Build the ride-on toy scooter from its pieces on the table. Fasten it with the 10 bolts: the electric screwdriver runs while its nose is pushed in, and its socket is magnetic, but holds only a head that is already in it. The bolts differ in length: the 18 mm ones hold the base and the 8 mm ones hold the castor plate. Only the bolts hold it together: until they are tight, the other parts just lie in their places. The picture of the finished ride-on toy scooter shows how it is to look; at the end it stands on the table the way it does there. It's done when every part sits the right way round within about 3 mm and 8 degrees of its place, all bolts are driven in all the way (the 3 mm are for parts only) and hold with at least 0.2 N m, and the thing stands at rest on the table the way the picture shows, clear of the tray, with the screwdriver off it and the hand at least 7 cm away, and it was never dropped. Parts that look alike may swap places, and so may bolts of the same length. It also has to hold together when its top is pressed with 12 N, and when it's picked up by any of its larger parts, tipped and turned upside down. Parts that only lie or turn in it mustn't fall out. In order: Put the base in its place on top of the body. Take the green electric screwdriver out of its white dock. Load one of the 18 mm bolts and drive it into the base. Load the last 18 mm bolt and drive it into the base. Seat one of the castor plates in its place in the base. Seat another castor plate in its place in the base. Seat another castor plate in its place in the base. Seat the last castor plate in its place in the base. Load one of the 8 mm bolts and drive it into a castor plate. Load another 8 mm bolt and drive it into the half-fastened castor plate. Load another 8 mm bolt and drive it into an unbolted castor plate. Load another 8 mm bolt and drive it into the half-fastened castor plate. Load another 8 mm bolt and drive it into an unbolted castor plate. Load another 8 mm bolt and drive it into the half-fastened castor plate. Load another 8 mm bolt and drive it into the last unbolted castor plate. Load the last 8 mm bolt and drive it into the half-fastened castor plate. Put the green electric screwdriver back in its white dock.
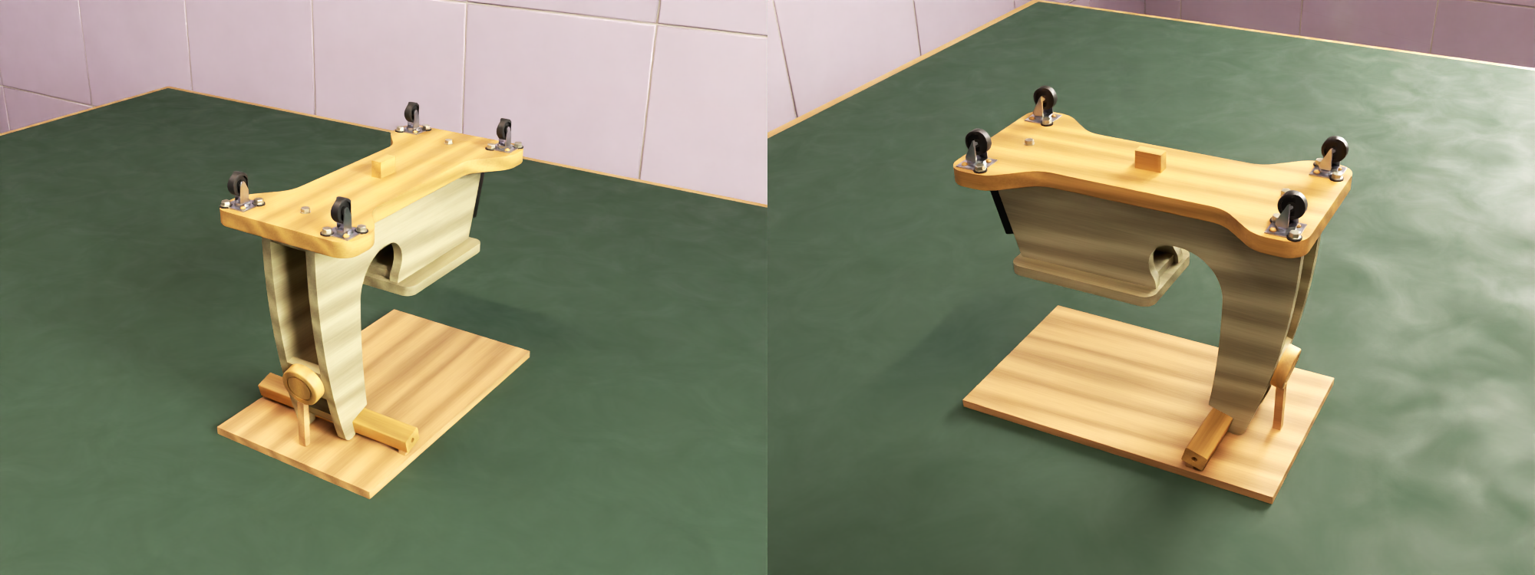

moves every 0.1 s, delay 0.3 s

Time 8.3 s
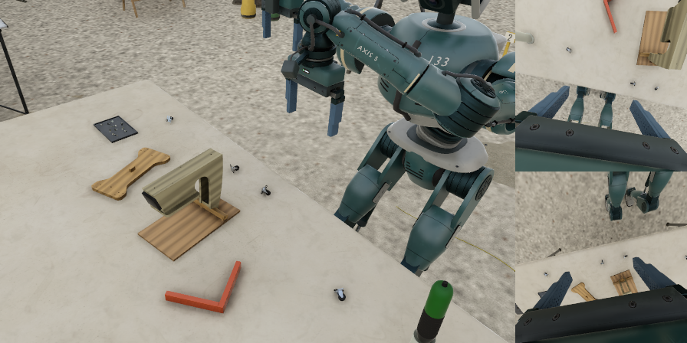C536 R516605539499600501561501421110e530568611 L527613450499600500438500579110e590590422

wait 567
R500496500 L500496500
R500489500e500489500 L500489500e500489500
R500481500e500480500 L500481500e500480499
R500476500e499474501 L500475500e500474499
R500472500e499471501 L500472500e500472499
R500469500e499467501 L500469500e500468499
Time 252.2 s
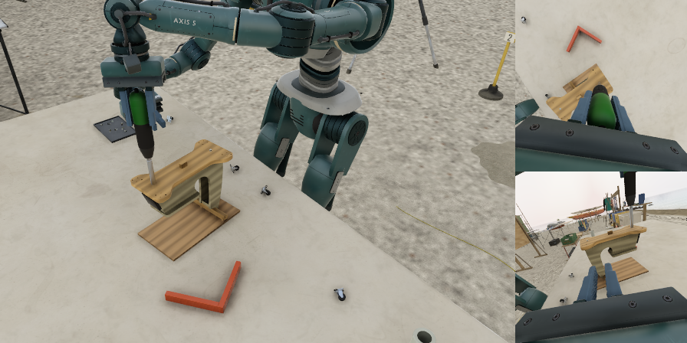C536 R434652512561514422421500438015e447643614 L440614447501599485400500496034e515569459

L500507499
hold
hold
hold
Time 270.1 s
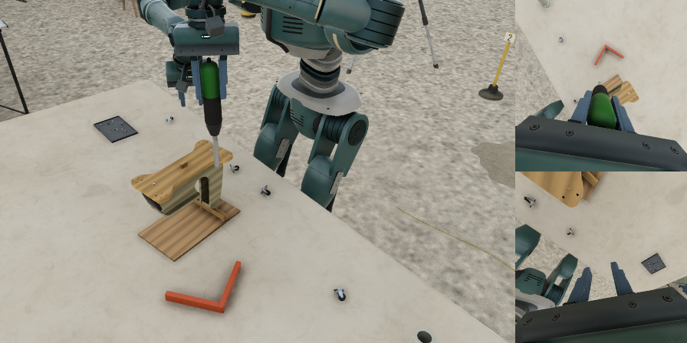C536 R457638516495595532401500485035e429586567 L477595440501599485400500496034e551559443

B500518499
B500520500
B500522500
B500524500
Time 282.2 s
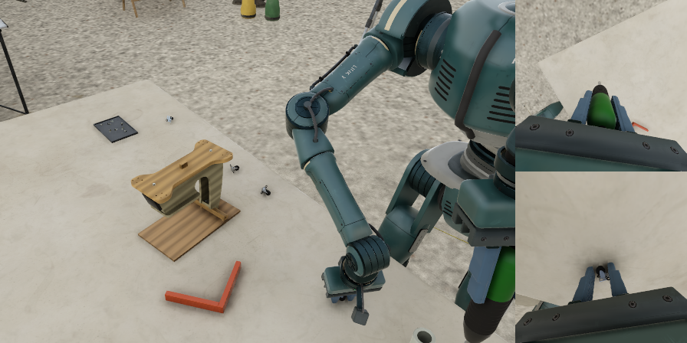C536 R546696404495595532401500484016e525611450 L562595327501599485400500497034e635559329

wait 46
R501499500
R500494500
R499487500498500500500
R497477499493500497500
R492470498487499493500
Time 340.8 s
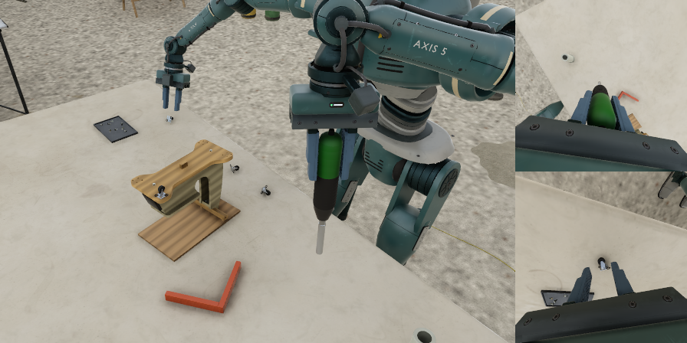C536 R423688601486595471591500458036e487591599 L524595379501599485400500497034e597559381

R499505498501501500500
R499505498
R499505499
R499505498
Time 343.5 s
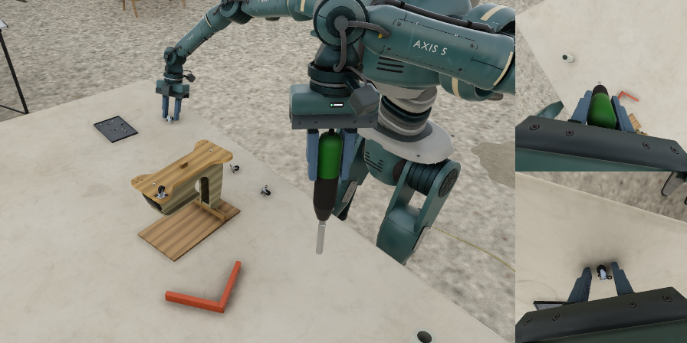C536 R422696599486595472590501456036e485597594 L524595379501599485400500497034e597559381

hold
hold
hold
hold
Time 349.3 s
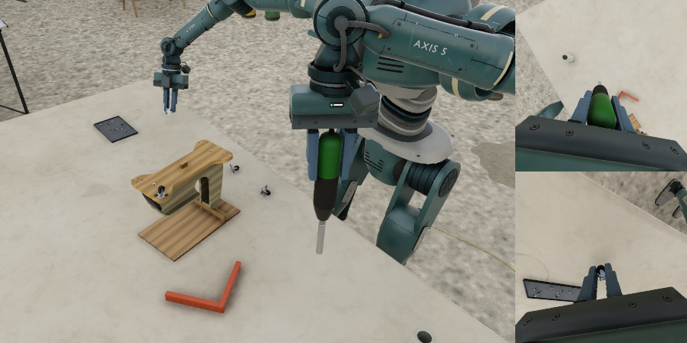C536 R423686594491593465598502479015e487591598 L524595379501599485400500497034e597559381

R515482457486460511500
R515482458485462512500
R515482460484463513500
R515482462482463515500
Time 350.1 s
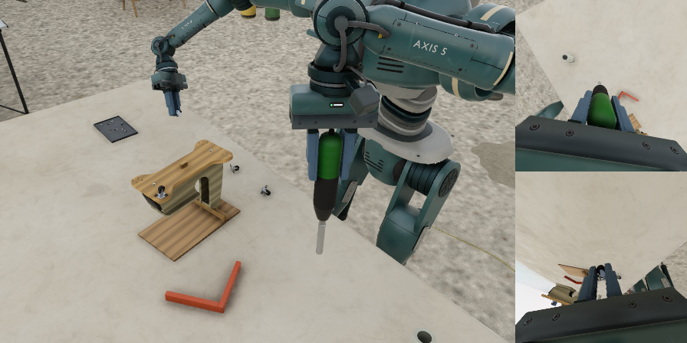C536 R435671559519576437554545571015e488588600 L524595379501599485400500497034e597559381

R516481460476470519500
R515481460474472521500e493502491
R516480460473474521500
R516479461472475522500
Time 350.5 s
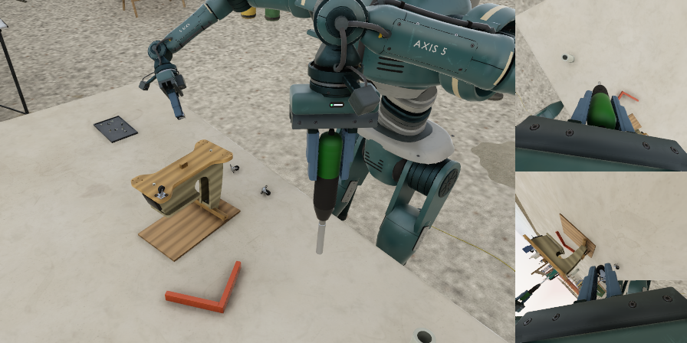C536 R442662541532561428503575566015e486589598 L524595379501599485400500497034e597559381

R516480462471477522500
R514480462469479523500
R515480462468481523500
R516481461468483523500
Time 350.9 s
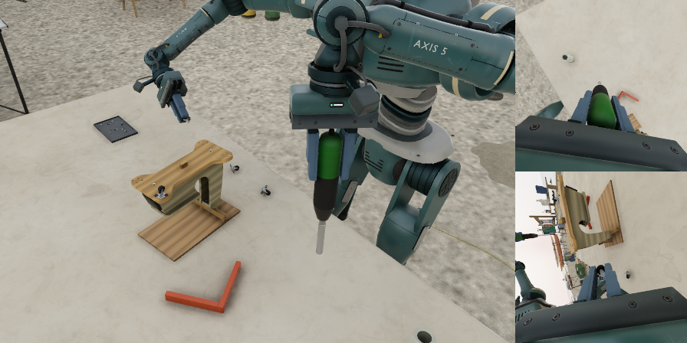C536 R450653522545542421452586518015e483591593 L524595379501599485400500497034e597559381

R516482461467485524500
R515482460466487524500e492512482
R513481460465490523500
R514483462466492522500
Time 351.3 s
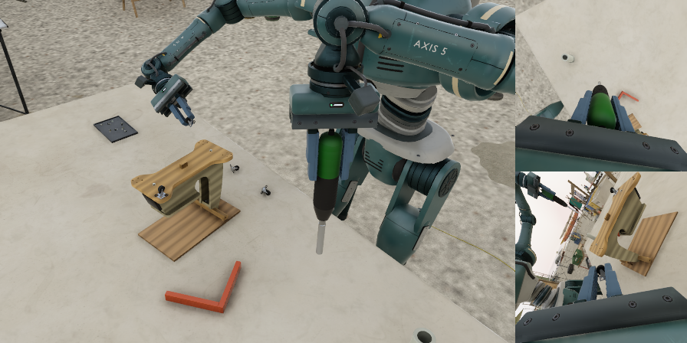C536 R456645505555523420427560467015e480596588 L524595379501599485400500497034e597559381

R517493466471494518500
R517501471479496513500
R513505479489499507500
R509505488
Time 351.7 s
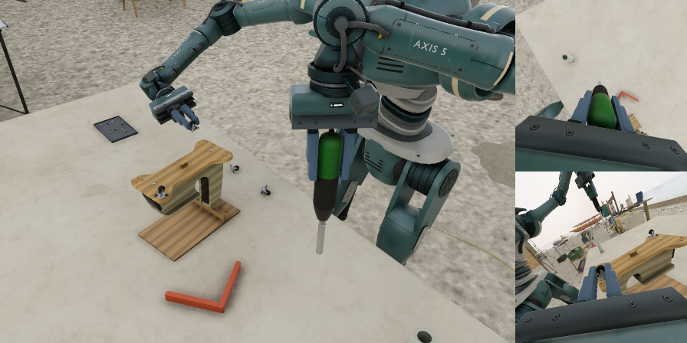C536 R461639491561506421421516441015e478601581 L524595379501599485400500497034e597559381

hold
hold
hold
hold
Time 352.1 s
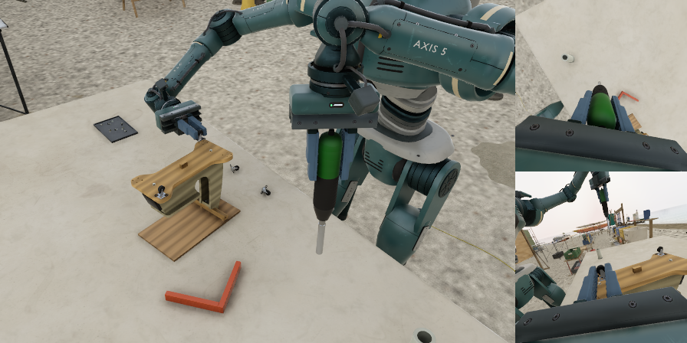C536 R466641483562500421421500438015e477607576 L524595379501599485400500497034e597559381

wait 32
R500502500
R500504500
R500506499
R500506499
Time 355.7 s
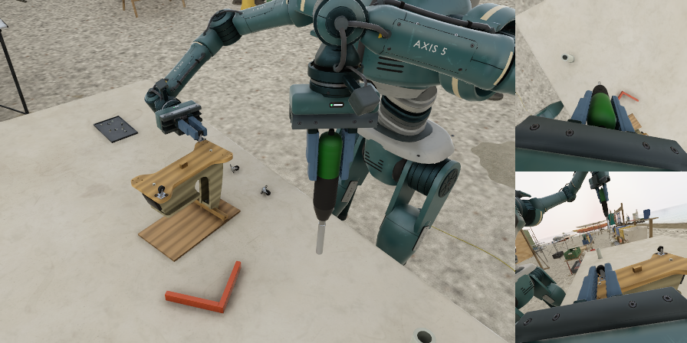C536 R466641483562500421421500438015e477607576 L524595379501599485400500497034e597559381

R501506499
R501506499
R500506499
R500506500
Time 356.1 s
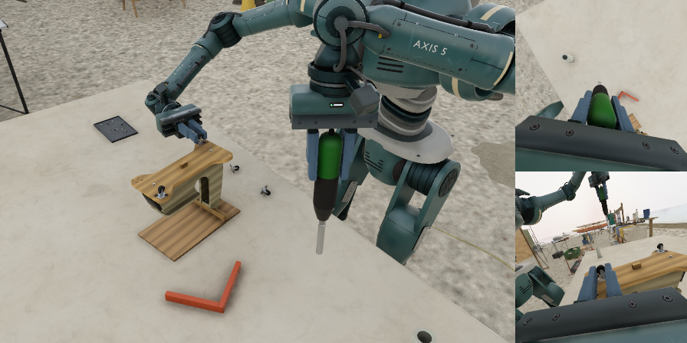C536 R466643483562500421421500438015e477608575 L524595379501599485400500497034e597559381

R500506500
R499506500
R499506501
R500507501
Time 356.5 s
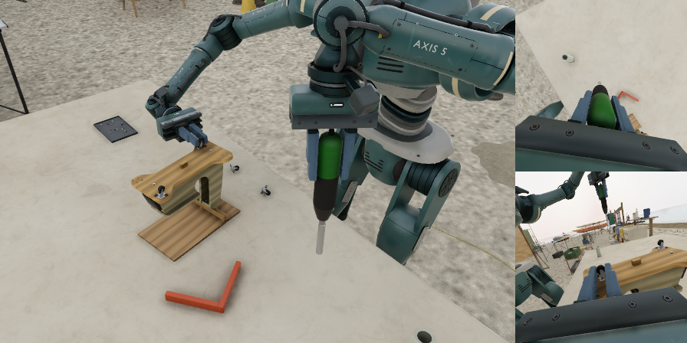C536 R466646482562500421421501438015e477609574 L524595379501599485400500497034e597559381

R500507500
R500500500
hold
hold
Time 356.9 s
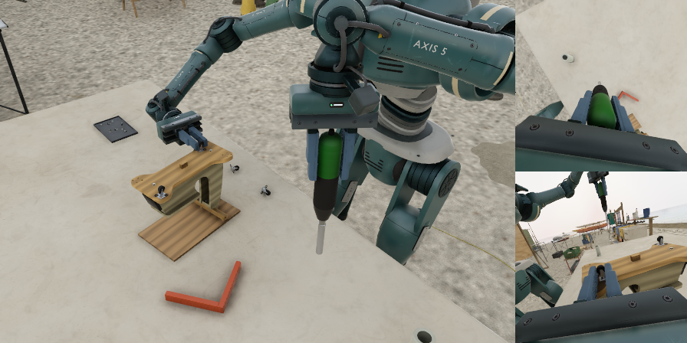C536 R466648483562500421421500438015e477611573 L524595379501599485400500497034e597559381

hold
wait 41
R500500500500500500519
hold
hold
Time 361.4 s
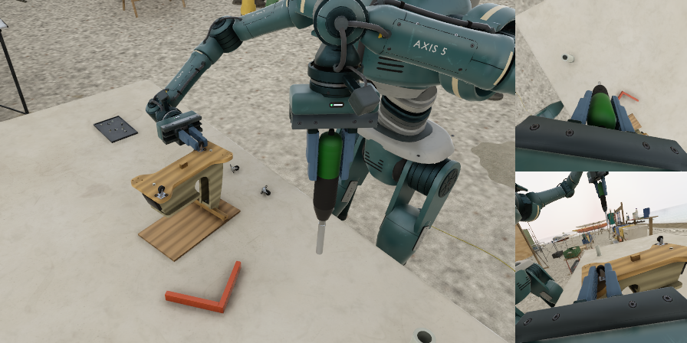C536 R466648483562500421421500438015e477611573 L524595379501599485400500497034e597559381

hold
hold
hold
hold
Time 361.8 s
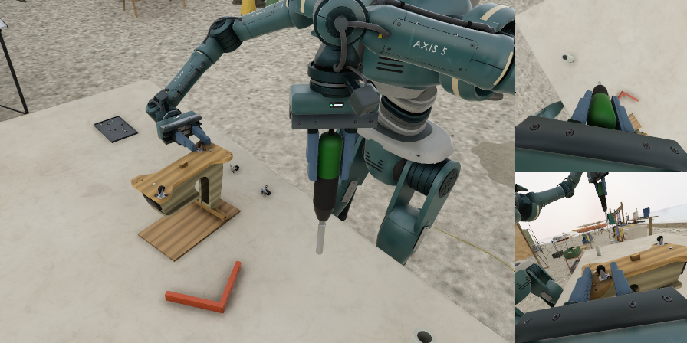C536 R466648483562500421421500438034e477611573 L524595379501599485400500497034e597559381

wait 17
R500500500501500500500
R500500501505500500500
R500500502510500499500
R499499501518501499500
R498499501527503499500
R498498502534506499500
R499498503538508499500
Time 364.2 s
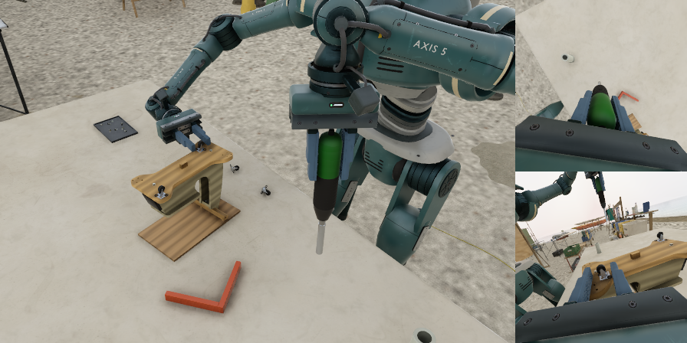C536 R466648483562508422421508439034e476607575 L524595379501599485400500497034e597559381

R499498503539511500500
R499498503538514501500
R499497503537518502500
R499497502536520503500
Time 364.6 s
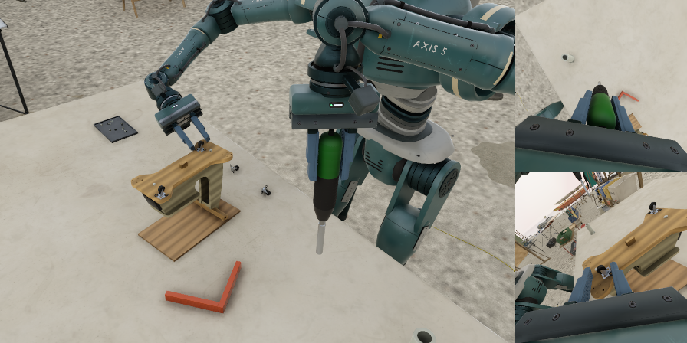C536 R465647483557540428418534454034e475597579 L524595379501599485400500497034e597559381

R499497501535522505500e492472484
R501497500533523507500 Le500500500
R501497499531525509500e490474471
R501499499530526511500 Le499504501
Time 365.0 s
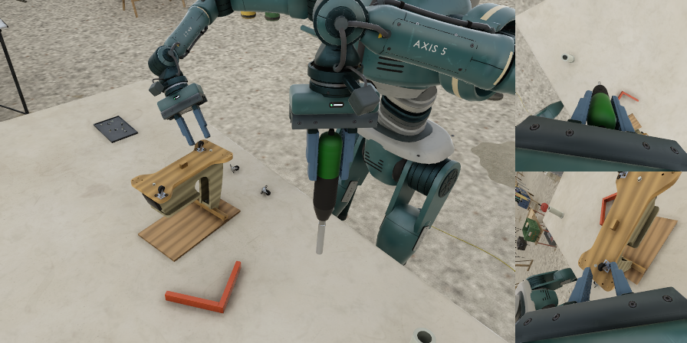C536 R465646484540575447411546498034e473586579 L524595379501599485400500497034e597559381

R500496497525525512500e492474461
R502500499521522512500
R501497498514516510500
R502501500509510506500
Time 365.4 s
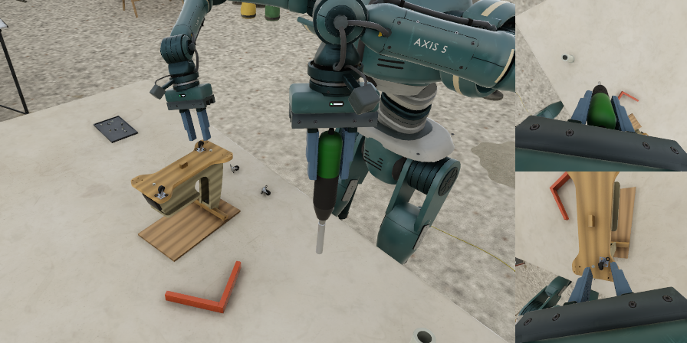C536 R465645483517596478416526547034e469575567 L524595379500599485400500497034e597558381

R500500500504505502500
R500500500
R501500500500500500500
R501500500
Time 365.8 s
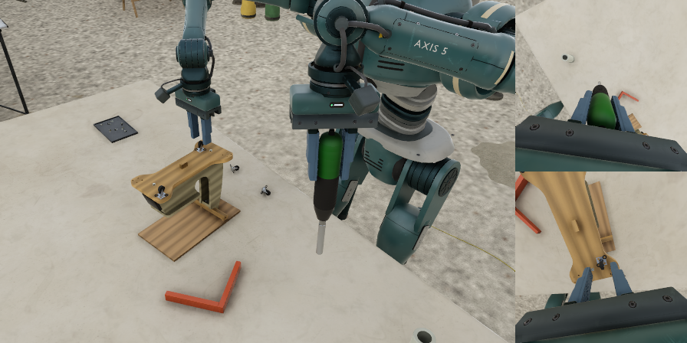C536 R466645482501600498428502570034e467569555 L524595379501599485400500497034e597558381

hold
hold
hold
hold
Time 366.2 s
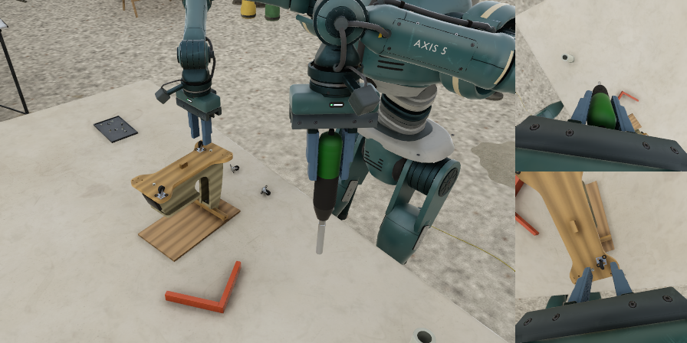C536 R466645482500600499429501571034e467569555 L524595379501599485400500497034e597558381

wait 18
R500502501
R500506501
R500509501
R500509500
R500506500
R500503500
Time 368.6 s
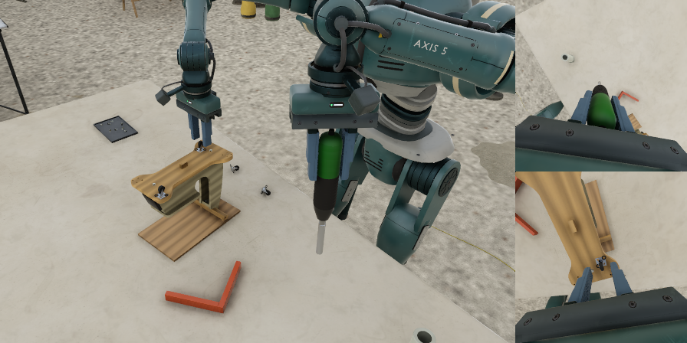C536 R466646482500600500429500571034e467569555 L524595379501599485400500497034e597558381

hold
hold
hold
hold
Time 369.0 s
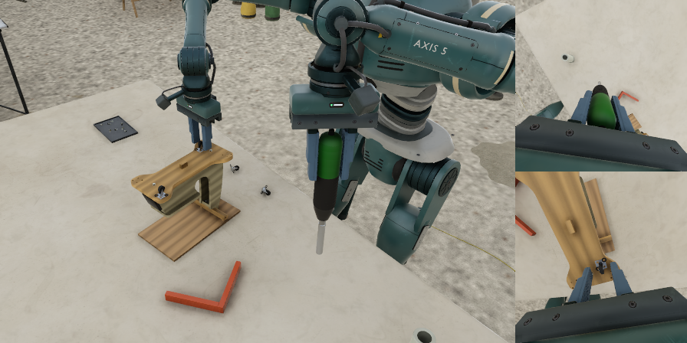C536 R466649482500600499429501571034e467571554 L524595379501599485400500497034e597558381

hold
hold
hold
R500500500500500500466
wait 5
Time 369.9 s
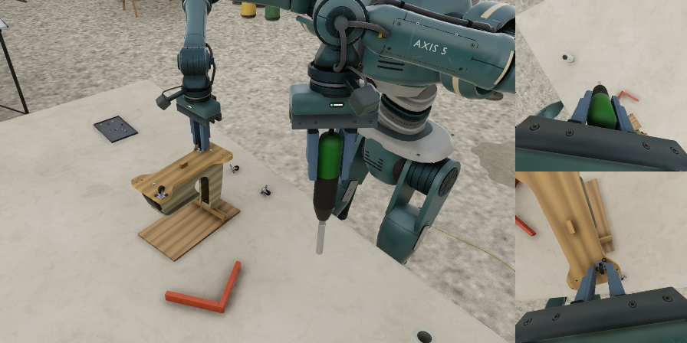C536 R466649482500600499429501571012e467571554 L524595379501599485400500497034e597558381

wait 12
R500498500
R501494500
R507491498500499500500
R519491495500497500500
R529493492500496500500
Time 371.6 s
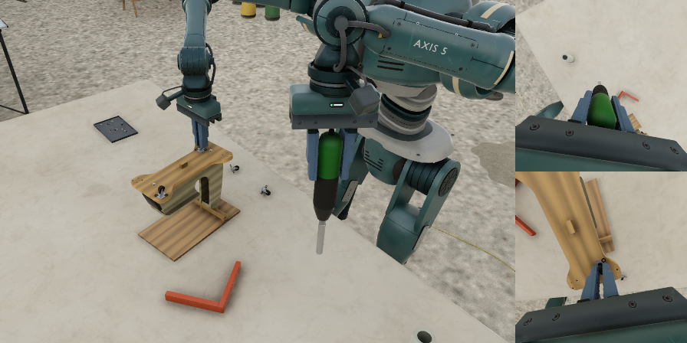C536 R466649482500600500429501571008e467570554 L524595379501599485400500497034e597558381

R533495491500496500500
R530498492500496500500
R520502495500497499500
R510504498
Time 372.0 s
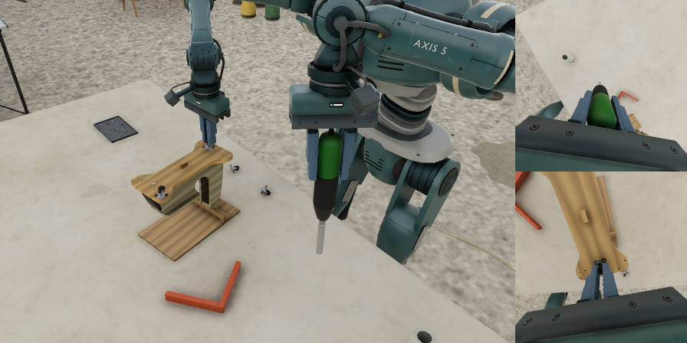C536 R473645480500600499427500568008e467569552 L524595379501599485400500497034e597558381

R504503500
hold
hold
hold
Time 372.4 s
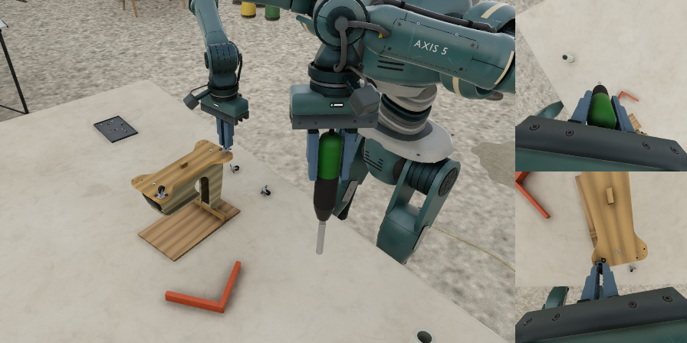C536 R482645477501600500424501565008e467569548 L524595379501599485400500497034e597558381

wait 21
R500503500
R500506500
R500507500
R500505500
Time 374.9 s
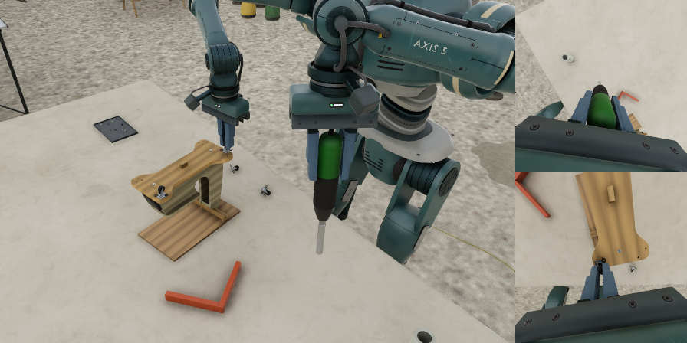C536 R482646478501600499424501565008e467569548 L524595379501599485400500497034e597558381

R500503501
hold
R500502500
hold
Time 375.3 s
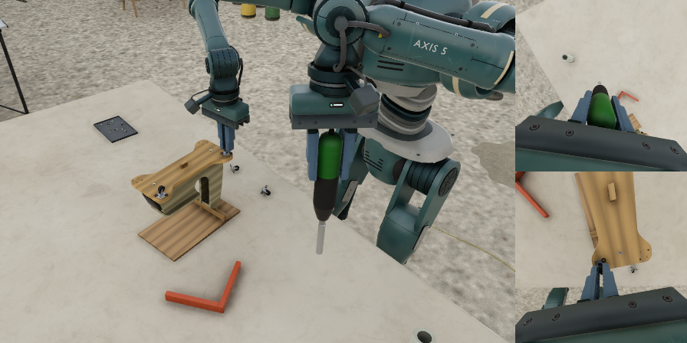C536 R482648477501600500424501565008e466570548 L524595379501599485400500497034e597558381

hold
R501503501
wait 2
R500502501
hold
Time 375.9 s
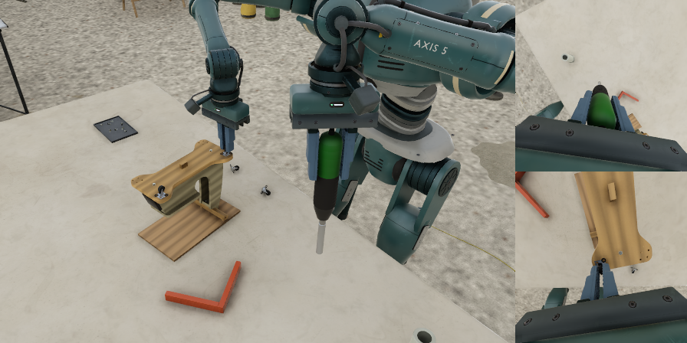C536 R482648477501600499424501565008e466570548 L524595379501599485400500497034e597558381

hold
hold
hold
hold
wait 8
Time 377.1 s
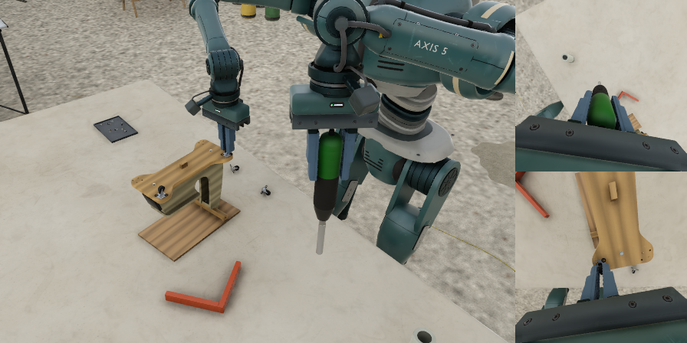C536 R482649477501600499424501565008e466570548 L524595379501599485400500497034e597558381

hold
hold
R500501501500500501522
hold
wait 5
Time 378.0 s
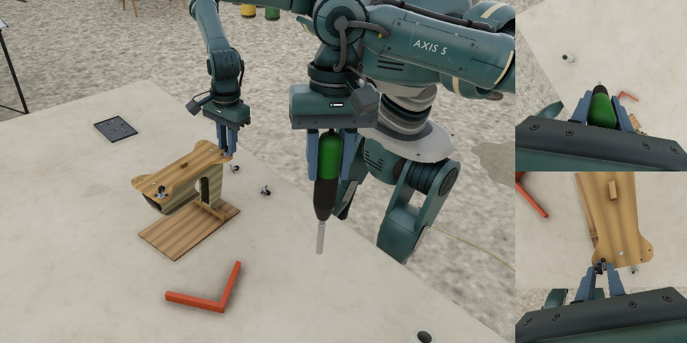C536 R482649478500600499424501565026e466570548 L524595379501599485400500497034e597558381

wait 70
R500497500
R500492500
R500486503500495500500e501490504
R500483510500483500500
R500485521500471500505
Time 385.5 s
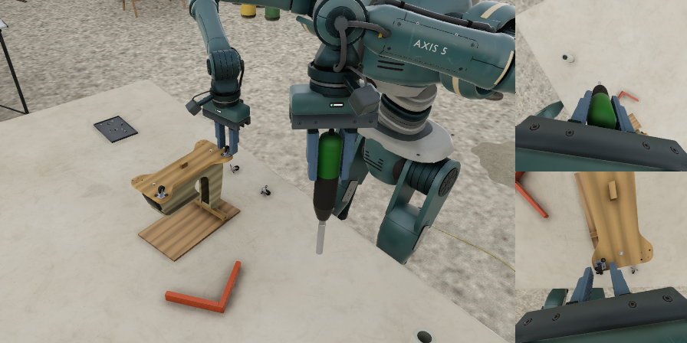C536 R482649477500600499424501565030e466570548 L524595379501599485400500497034e597558381

R500492533500462500500
R501497540500458500500
R501499543501456500500
R501501542501455500500
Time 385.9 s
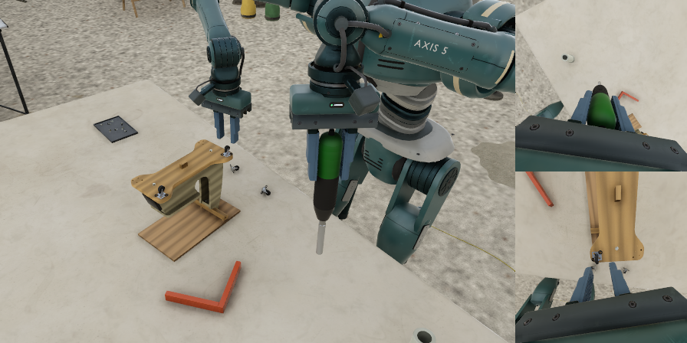C536 R482642482500600499411500546032e467567553 L524595379501599485400500497034e597558381

R501506539501455500500e513506540
R501513534500456500500
R501520528500456500500
R500528524501455500500
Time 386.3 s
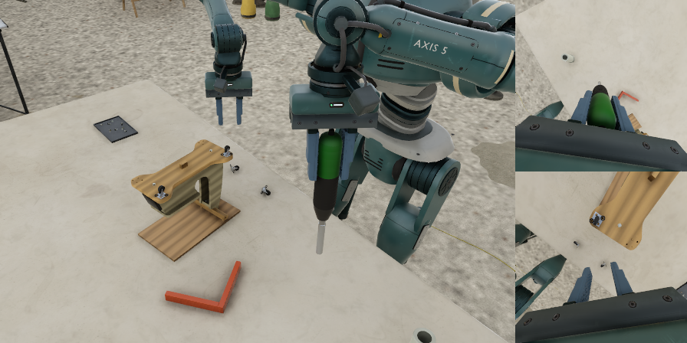C536 R483642500500600500401500484035e471569572 L524595379501599485400500497034e597558381

R500535519501455500500e504510510
R500540514500456500500
R501542513500456500500e502517504
R501543514500456500500
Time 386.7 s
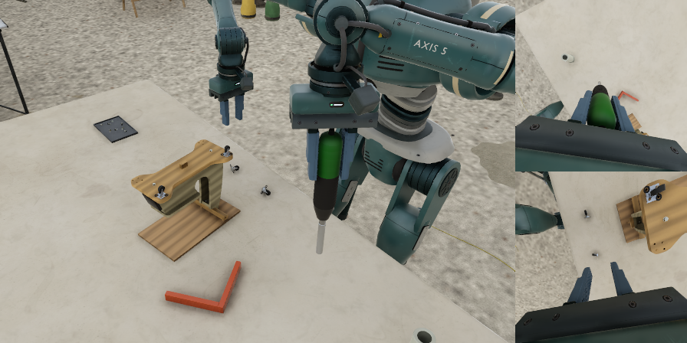C536 R484652514500600500438500422035e477575585 L524595379501599485400500497034e597558381

R499542513500456500500e502519503
R499541512500457500500
R500540509500461500500e498516495
R500533506500470500500
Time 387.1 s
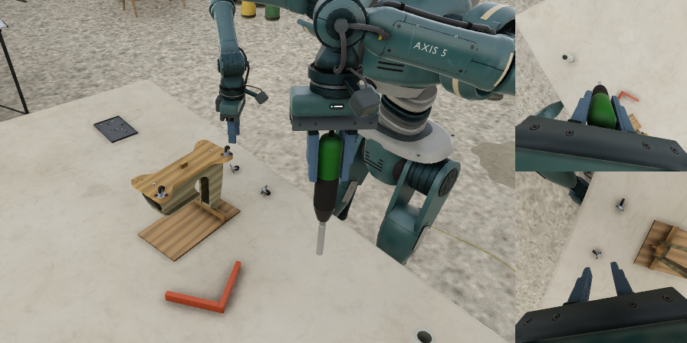C536 R484668519500600500490500401035e477581586 L524596379501599485400500497034e597559381

R501524503500484500500e499512494
R501515500
hold
hold
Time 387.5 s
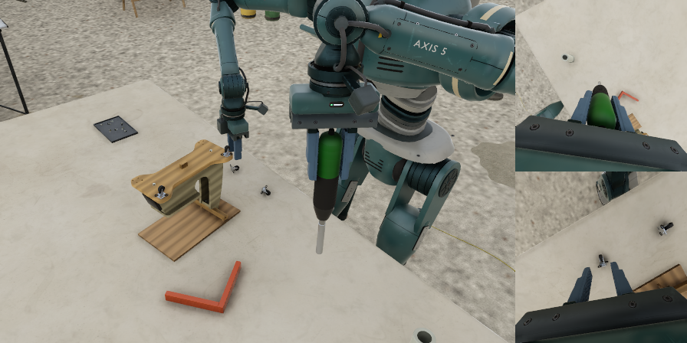C536 R483684523500600501544501410035e476587584 L524595379501599485400500497034e597559381

hold
hold
hold
hold
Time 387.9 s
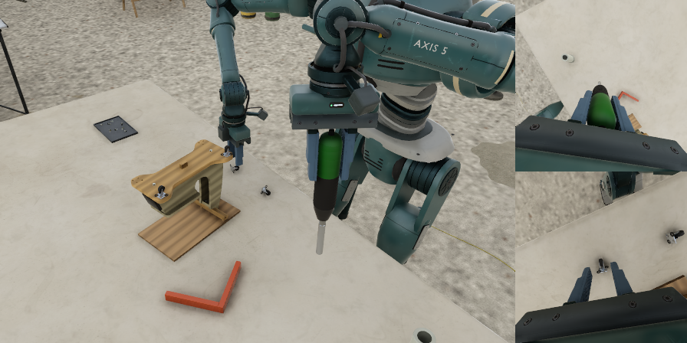C536 R484688523500600501548501412035e476589583 L524596379501599485400500497034e597558381

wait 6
R500501500
R500503500
R500505500
R501506500
R501507500500501500500
R501506500
